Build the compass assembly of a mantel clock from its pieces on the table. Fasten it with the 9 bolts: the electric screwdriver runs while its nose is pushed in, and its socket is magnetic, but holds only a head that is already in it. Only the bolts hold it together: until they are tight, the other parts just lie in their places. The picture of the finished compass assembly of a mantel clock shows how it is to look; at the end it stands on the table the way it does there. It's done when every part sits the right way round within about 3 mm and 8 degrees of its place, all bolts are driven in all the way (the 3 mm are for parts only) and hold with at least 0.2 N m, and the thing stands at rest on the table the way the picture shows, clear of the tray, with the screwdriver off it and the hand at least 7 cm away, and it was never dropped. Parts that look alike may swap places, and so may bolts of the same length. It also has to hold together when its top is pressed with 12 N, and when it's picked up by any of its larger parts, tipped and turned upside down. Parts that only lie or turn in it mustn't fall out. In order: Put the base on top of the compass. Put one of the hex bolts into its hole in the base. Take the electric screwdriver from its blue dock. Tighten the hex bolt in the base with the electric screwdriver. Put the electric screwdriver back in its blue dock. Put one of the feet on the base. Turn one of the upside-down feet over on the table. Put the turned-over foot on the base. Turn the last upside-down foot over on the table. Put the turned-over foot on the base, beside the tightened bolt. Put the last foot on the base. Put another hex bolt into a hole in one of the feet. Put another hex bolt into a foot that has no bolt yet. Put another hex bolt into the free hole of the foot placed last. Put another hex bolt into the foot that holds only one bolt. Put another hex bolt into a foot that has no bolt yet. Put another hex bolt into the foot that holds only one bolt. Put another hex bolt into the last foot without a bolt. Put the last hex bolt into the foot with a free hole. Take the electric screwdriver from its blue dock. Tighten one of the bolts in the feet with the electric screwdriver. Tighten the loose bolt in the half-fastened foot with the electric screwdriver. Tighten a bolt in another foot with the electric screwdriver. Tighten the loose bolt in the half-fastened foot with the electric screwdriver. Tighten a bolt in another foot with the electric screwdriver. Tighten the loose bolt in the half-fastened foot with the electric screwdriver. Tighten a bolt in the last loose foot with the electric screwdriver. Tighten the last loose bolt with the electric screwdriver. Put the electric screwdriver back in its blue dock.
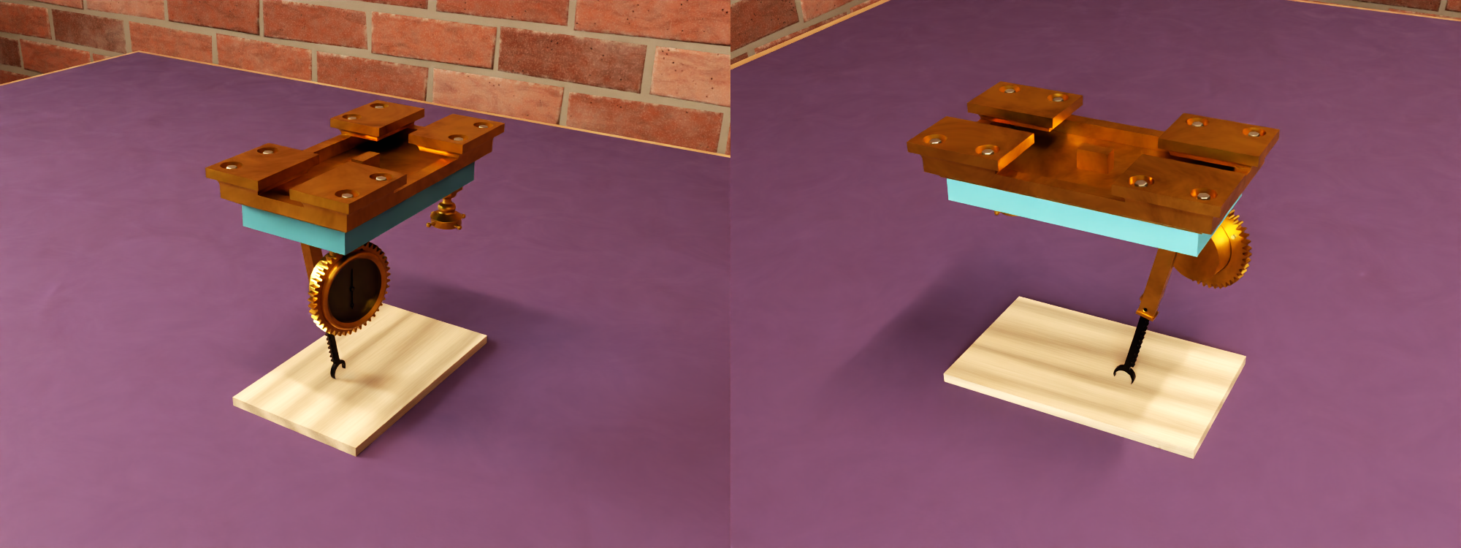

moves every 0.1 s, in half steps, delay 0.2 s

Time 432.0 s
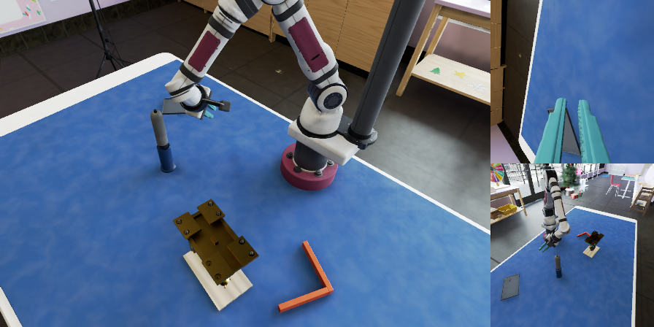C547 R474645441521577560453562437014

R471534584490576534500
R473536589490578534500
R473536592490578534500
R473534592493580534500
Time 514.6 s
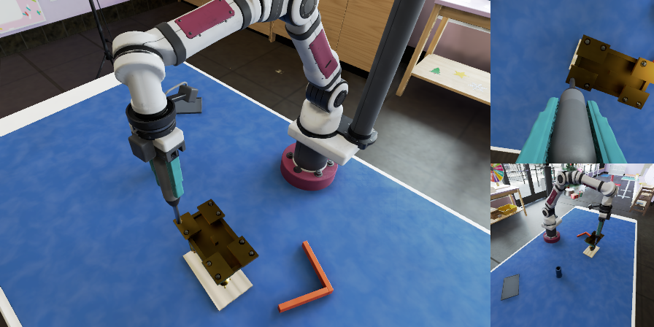C547 R465612339500600498579499439033

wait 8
R500504500
R500498500
R500492500
R504486498
R507476493
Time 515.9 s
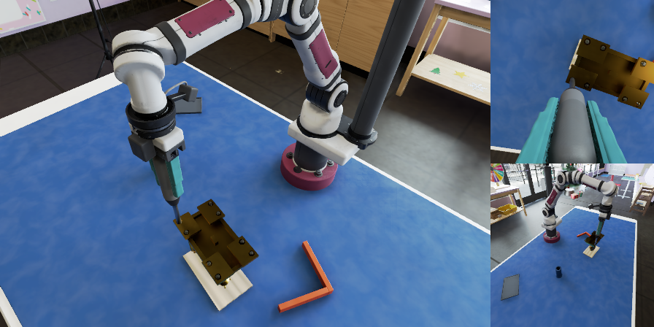C547 R465611339500600498579499439033

R513472482
R520482472
R521492471
R515498479
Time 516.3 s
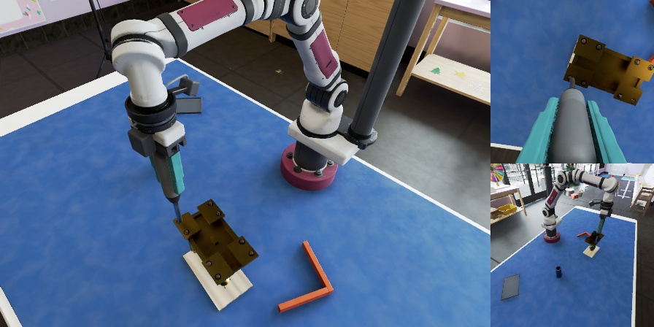C547 R467607336500600499579499439033

R509502489
hold
R501498498
hold
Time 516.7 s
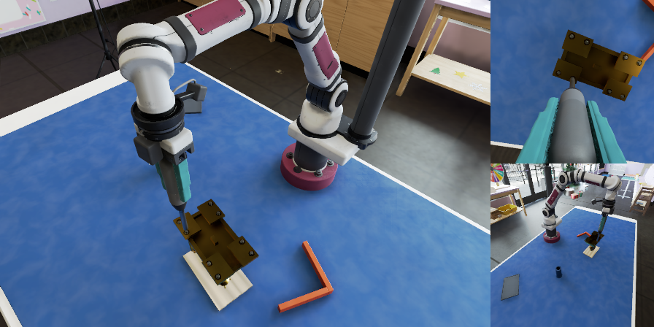C547 R470607332500600498579499439033

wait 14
R500502500
R500508500
R500510500
R500510500
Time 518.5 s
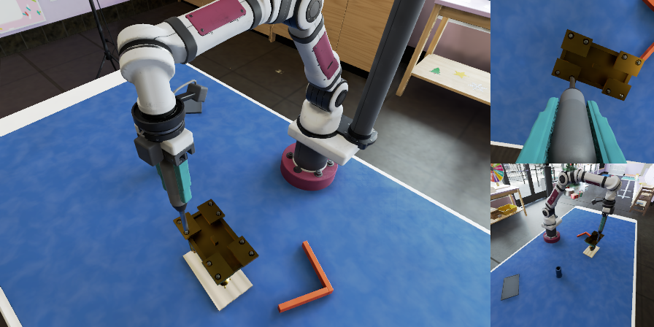C547 R470607332500600498579499439033

R500510500
R500510500
R500510500
hold
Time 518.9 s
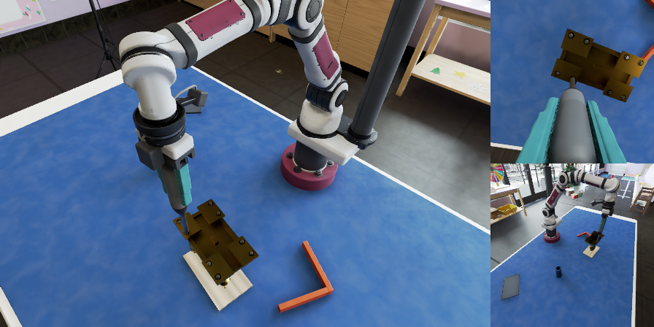C547 R470609332500600498579499439033

hold
hold
R500506500
R500508500
